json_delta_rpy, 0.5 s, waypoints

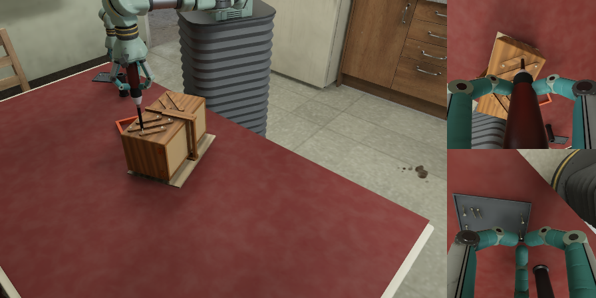R 489 -201 75, 0 0 -100, -58 81 0, 11, tips 0 -14 133, 12 7 133, -12 7 133. L 518 578 336, 0 1 -100, 99 16 1, 26, tips 0 23 132, 18 -9 132, -17 -8 132. Base. Camera 634 1547 835, -29 -74 -61, -93 37 -1

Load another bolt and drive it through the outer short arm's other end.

{"right": {"position": {"x": 0.5, "y": 0.2, "z": -0.2}, "thumb": {"thumb_x": 0.0, "thumb_y": 0.9, "thumb_z": 0.2}, "index": {"index_x": -0.5, "index_y": -0.7, "index_z": 0.1}, "middle": {"middle_x": -0.1, "middle_y": 0.1, "middle_z": -0.1}}, "left": {"position": {"x": 0.3, "y": -1.7, "z": 1.0}, "rotation": {"roll": 0.2, "pitch": -0.3, "yaw": -0.8}, "grip": 0.08, "thumb": {"thumb_x": 0.0, "thumb_y": -15.7, "thumb_z": -10.8}, "index": {"index_x": -18.0, "index_y": 11.0, "index_z": -14.0}, "middle": {"middle_x": 17.0, "middle_y": 11.0, "middle_z": -13.0}}, "base": {"forward": 0.1, "left": 0.0, "turn_left": 0.0}}
